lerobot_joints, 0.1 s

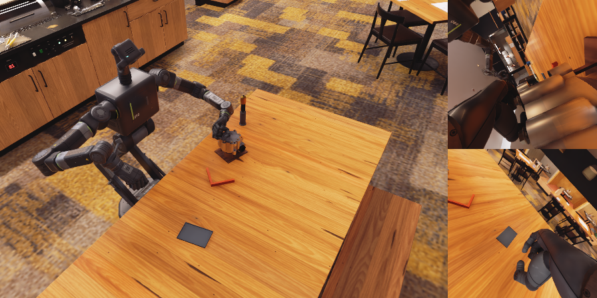R joints 60 85 -36 109 92 -75 4, 427 -403 303, 0 0 -100, 94 34 0, 9, tips 18 30 107, 18 64 108, 7 44 74, -10 40 66, -21 39 60. L joints 16 51 -19 101 129 -52 -158, 480 191 161, 81 -54 -21, 54 84 -5, 10, tips 18 -29 106, 18 -63 108, 6 -44 74, -10 -40 66, -21 -39 60. Torso joints 278. Base. Camera 1269 -990 1383, -41 61 -67, 84 54 -2
{"right_j1.pos": 59.9, "right_j2.pos": 84.6, "right_j3.pos": -35.6, "right_j4.pos": 109.3, "right_j5.pos": 91.8, "right_j6.pos": -74.6, "right_j7.pos": 4.0, "right_grip.pos": 9, "right_thumb_x.pos": 17.7, "right_thumb_y.pos": 29.9, "right_thumb_z.pos": 106.7, "right_index_x.pos": 18.2, "right_index_y.pos": 63.6, "right_index_z.pos": 107.7, "right_middle_x.pos": 6.7, "right_middle_y.pos": 43.7, "right_middle_z.pos": 74.1, "right_ring_x.pos": -10.2, "right_ring_y.pos": 40.0, "right_ring_z.pos": 65.9, "right_little_x.pos": -21.4, "right_little_y.pos": 39.4, "right_little_z.pos": 59.7, "left_j1.pos": 16.4, "left_j2.pos": 51.4, "left_j3.pos": -19.2, "left_j4.pos": 100.9, "left_j5.pos": 128.9, "left_j6.pos": -51.9, "left_j7.pos": -157.7, "left_grip.pos": 10, "left_thumb_x.pos": 17.6, "left_thumb_y.pos": -28.6, "left_thumb_z.pos": 105.9, "left_index_x.pos": 17.8, "left_index_y.pos": -62.8, "left_index_z.pos": 107.6, "left_middle_x.pos": 6.2, "left_middle_y.pos": -43.6, "left_middle_z.pos": 73.9, "left_ring_x.pos": -9.8, "left_ring_y.pos": -40.1, "left_ring_z.pos": 65.8, "left_little_x.pos": -20.9, "left_little_y.pos": -39.1, "left_little_z.pos": 59.5, "t1.pos": 278.4, "forward.pos": 0.0, "left.pos": 0.0, "turn_left.pos": 0.0}

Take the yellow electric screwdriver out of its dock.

{"right_j1.pos": 59.9, "right_j2.pos": 84.6, "right_j3.pos": -35.6, "right_j4.pos": 109.3, "right_j5.pos": 91.8, "right_j6.pos": -74.6, "right_j7.pos": 4.0, "right_grip.pos": 9, "right_thumb_x.pos": 17.7, "right_thumb_y.pos": 29.0, "right_thumb_z.pos": 106.7, "right_index_x.pos": 18.3, "right_index_y.pos": 63.7, "right_index_z.pos": 107.6, "right_middle_x.pos": 6.7, "right_middle_y.pos": 43.7, "right_middle_z.pos": 74.2, "right_ring_x.pos": -10.3, "right_ring_y.pos": 39.9, "right_ring_z.pos": 65.1, "right_little_x.pos": -21.3, "right_little_y.pos": 39.4, "right_little_z.pos": 59.7, "left_j1.pos": 14.7, "left_j2.pos": 53.8, "left_j3.pos": -16.8, "left_j4.pos": 103.9, "left_j5.pos": 130.0, "left_j6.pos": -51.5, "left_j7.pos": -156.1, "left_grip.pos": 7, "left_thumb_x.pos": 17.7, "left_thumb_y.pos": -31.0, "left_thumb_z.pos": 105.7, "left_index_x.pos": 18.0, "left_index_y.pos": -61.9, "left_index_z.pos": 107.5, "left_middle_x.pos": 6.0, "left_middle_y.pos": -43.9, "left_middle_z.pos": 74.4, "left_ring_x.pos": -9.8, "left_ring_y.pos": -40.2, "left_ring_z.pos": 65.8, "left_little_x.pos": -20.7, "left_little_y.pos": -39.1, "left_little_z.pos": 59.2, "t1.pos": 278.4, "forward.pos": 0.0, "left.pos": -0.1, "turn_left.pos": 0.0}
